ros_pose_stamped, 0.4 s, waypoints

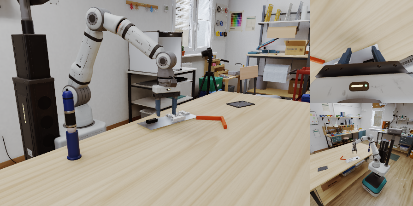R 176 -491 844, 0 -1 -100, -86 51 -1, 62. Base. Camera -624 -1079 1147, 75 61 -25, 63 -78 0
pose: {position: {x: 0.1764, y: -0.4907, z: 0.8442}, orientation: {x: -0.497, y: 0.868, z: -0.003, w: 0.001}}
gripper: {position: 0.0620}
base: {forward: 0.0000, left: 0.0000, turn_left: 0.000}

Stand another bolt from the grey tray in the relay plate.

pose: {position: {x: 0.1766, y: -0.4908, z: 0.8436}, orientation: {x: -0.499, y: 0.867, z: -0.001, w: 0.001}}
base: {forward: 0.0577, left: 0.0000, turn_left: 0.000}
